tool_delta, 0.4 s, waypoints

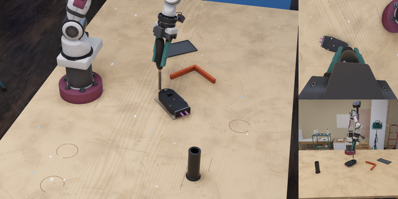R 27 977 1522, -18 97 -18, -69 0 72, 32. Camera 1160, -1 60 80, 100 1 0

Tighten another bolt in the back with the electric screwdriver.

R503503500500501500468
